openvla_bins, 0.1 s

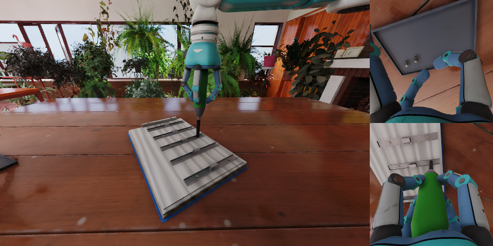R 42 -67 333, -1 90 43, 93 16 -32, 26, tips 0 -20 122, 20 0 122, 0 19 122, -21 0 122. L -504 87 256, 0 91 42, 99 -6 15, 14, tips 0 14 111, 96 0 109, 0 -13 111, -94 0 110. Base. Head -24 25. Camera 220, 0 -91 -42

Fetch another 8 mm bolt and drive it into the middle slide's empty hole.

128 128 128 128 128 128 22 128 128 128 128 128 128 128 128 128 128 128 128 128 128 128 128 128 128 28 128 128 128 128 128 128 128 128 128 128 128 128 128 128 128 128 128
